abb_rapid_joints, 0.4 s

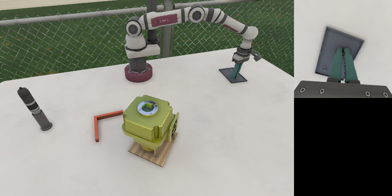R joints -70 73 42 -22 77 -144, 192 526 15, -1 0 -100, 20 -98 0, 6. Camera 866 -125 561, -74 15 -65, 22 97 -4
MoveAbsJ [-69.7,72.9,42.2,-21.6,76.5,-143.5], vmax, fine, tool0;
g_MoveTo 6.0;

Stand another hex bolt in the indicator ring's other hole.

MoveAbsJ [-69.2,66.2,50.7,-23.9,75.6,-139.8], vmax, fine, tool0;
g_MoveTo 0.1;
